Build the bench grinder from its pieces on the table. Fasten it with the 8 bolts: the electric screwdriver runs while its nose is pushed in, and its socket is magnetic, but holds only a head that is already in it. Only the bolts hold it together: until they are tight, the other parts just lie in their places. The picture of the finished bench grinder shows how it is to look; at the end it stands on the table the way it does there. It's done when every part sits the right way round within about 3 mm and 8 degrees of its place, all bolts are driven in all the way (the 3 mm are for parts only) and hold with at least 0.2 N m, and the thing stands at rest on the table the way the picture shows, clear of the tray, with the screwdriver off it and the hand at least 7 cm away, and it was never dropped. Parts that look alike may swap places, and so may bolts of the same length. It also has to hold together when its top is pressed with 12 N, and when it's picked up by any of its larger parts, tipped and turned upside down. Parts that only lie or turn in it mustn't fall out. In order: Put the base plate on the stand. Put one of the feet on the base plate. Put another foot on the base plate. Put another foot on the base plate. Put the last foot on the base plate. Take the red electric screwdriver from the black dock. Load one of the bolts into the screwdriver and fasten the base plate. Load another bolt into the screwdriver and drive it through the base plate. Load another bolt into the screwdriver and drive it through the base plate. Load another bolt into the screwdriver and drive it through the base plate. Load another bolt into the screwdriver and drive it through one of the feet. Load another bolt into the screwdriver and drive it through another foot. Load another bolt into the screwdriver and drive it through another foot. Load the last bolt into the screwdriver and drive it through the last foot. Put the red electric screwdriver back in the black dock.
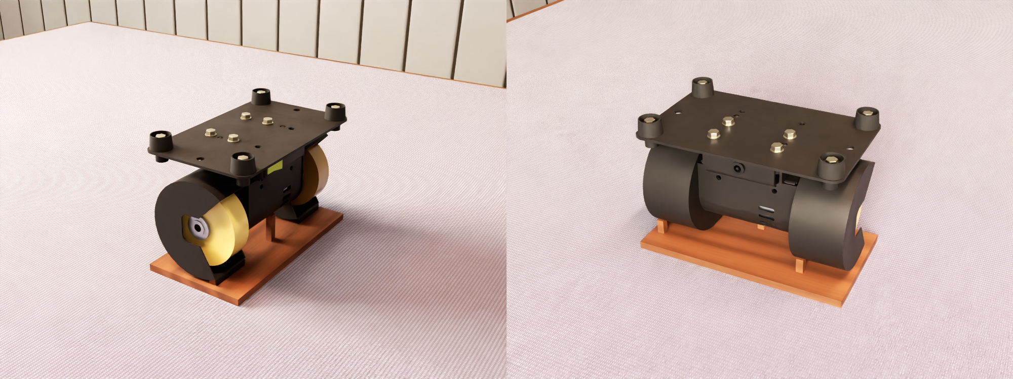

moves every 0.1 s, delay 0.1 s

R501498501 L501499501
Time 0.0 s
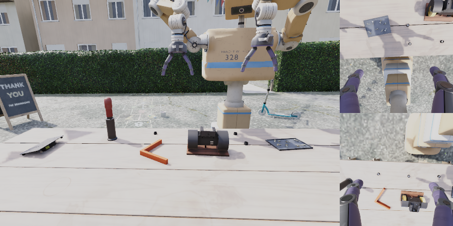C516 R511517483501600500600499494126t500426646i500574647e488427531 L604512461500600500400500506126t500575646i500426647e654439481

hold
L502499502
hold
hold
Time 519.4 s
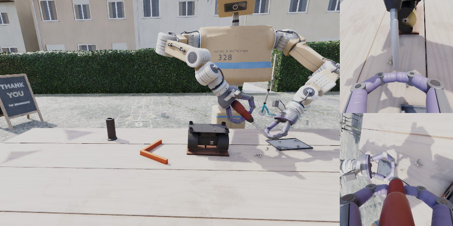C516 R575557415569572498429567478023t500480630i500519630e498484463 L598578413432569475486522597000t500505628i500495628e687520465

R492491501
R492490501
R492490501
R492490501
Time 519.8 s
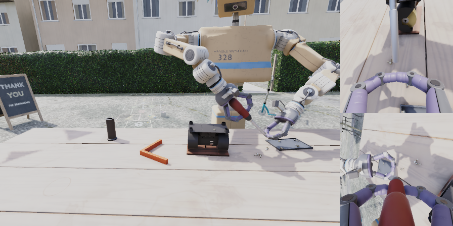C516 R572554415569572498429567478023t500480630i500519630e495482464 L598578413432569475486522597000t500505628i500495628e687520465

R493491502
hold
R499497501
hold
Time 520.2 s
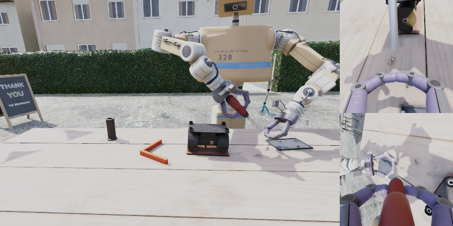C516 R570552415569572498429567478023t500480630i500519630e494481464 L598578413432569475486522597000t500505628i500495628e687520465

hold
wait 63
R500497502
R497493502500501502500 Lt500492495i500513492
R493487502500502505500 Lt500500499i500503499
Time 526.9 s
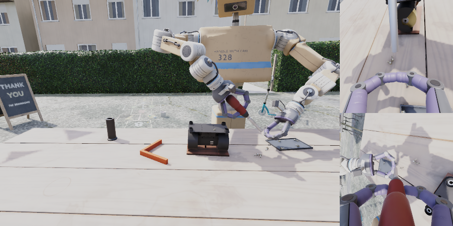C516 R569551415568573498428566478023t500480630i500519630e493480464 L598578413432569475486522597000t500505629i500495628e687520465

R490478503501503509500 L501498502499501500500t500506501i500495502
R486468502502504512500 L502497502498503499500t500508501i500492502
R481463502503505515500 L503495503494508496500i500493502
R477461502504505517500 L505492503489513492500
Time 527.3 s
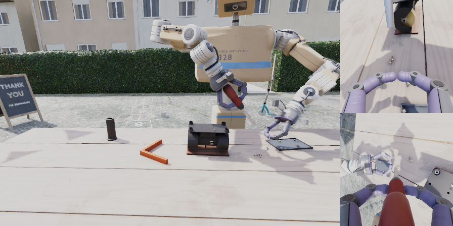C516 R563539416555583496417554485023t500480630i500519630e493468465 L598578413432569476493526596006t500512630i500489630e688518465

R474461502504505517500 L507490503483520488500
R472463503504506518500 L509488503479527486500
R470469504504506518500 L510487503478530485500
R468475504504505518500 L510488503478532484500
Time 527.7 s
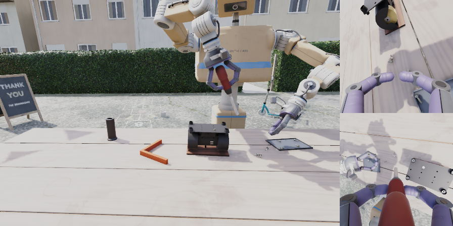C516 R550525416532595498405532495023t500480630i500519630e500451467 L602573414438575479534551579008t500513630i500488630e690511461

R466485505504505518500 L510488503478533484500
R467497506503506518500e523484501 L510488503479533485500
R471510505503505516500 L511489503480533485500
R477518503503504513500 L511490504481534485500e497475490
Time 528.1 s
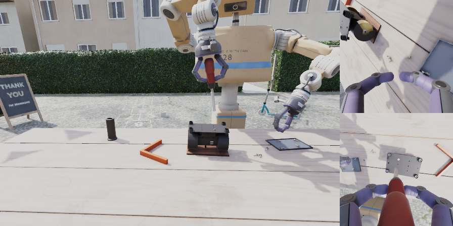C516 R535524418508600502400508504023t500479630i500519630e507445467 L607569415446582482576557532008t500513630i500488630e690501456

R486520502502503509500 L511492505482535486500
R493519503501502506500 L512493505483536487500
R497513502 L514493505484537487500
R499507502 L514493505484537486500
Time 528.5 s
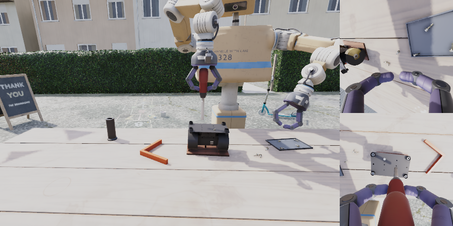C516 R531532418499600504400499507023t500479630i500519630e510448465 L613567417454588486587541472008t500513630i500488630e690492454

L513496505484537487500
L513498505485538487500e494482495
L513500504487538488500
L512502504488538489500
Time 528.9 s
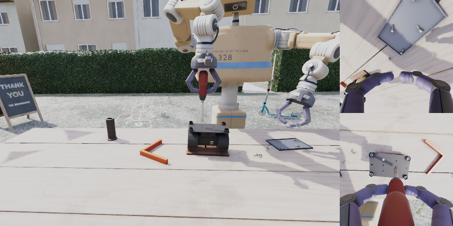C516 R531533418499600504400498507023t500479630i500519630e510449465 L619567419464593489561515422008t500513630i500488630e689485452

L512504505489539489500
L512505505490540489500
L512505504490541489500
L511506504491540489500e486488495
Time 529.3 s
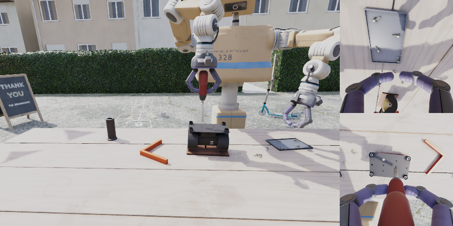C516 R531533418499600504400498507023t500479630i500519630e510449465 L625569420474596493505494400008t500513630i500488630e686480451

Re503500499 L510507505492539490500
L510507505493539491500
L509508504494541492500
L509512505496541491500
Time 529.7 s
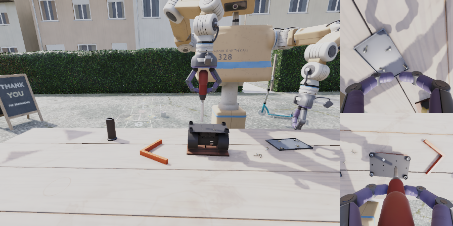C516 R531533418499600504400498507023t500479630i500519630e510448465 L630574421483599496446487417008t500513630i500488630e680476449

L508511503497541491500
L508511503497541492500
L508512503498541493500e484506497
L506512503499539493500
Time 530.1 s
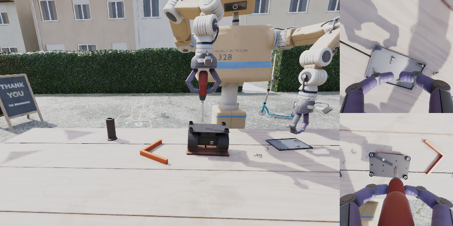C516 R531533418499600504400498507023t500479630i500519630e510448465 L633579422494600499407494465008t500513630i500488630e673476448

L504512503499532494500e487513498
Re503501499 L503511502500523496500
L502509502500513498500e492510500
L500505501499506499500
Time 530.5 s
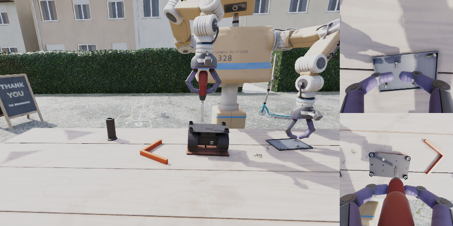C516 R531533418499600504400499507023t500479630i500519630e510448465 L635584422500600500400500501008t500513630i500488630e669479447

hold
hold
L501498501500500500500
hold
hold
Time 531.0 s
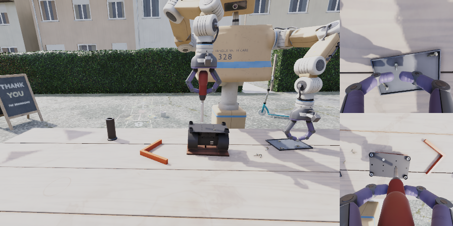C516 R531533418499600504400498507023t500479630i500519630e510448465 L635586422500600499400500503008t500513630i500488630e668480448

hold
L500499502
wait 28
Ri500478487
hold
hold
hold
hold
hold
hold
hold
hold
hold
hold
hold
hold
hold
hold
hold
hold
R501500502
R501504502
R500504502
